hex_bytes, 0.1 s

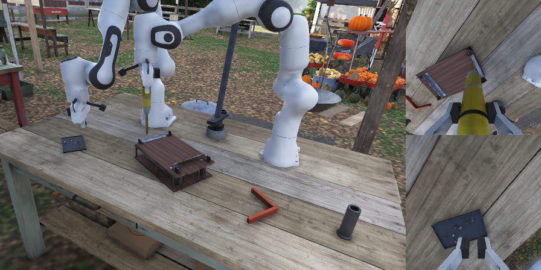R -489 530 1136, 12 99 -6, 18 -8 -98, 11. L -203 335 1098, 1 100 -1, -25 1 97, 34. Camera 648, 3 43 90, 100 -8 0

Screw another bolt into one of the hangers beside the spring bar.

74577084B83D7BD6E4DD780180482C800800800FFF
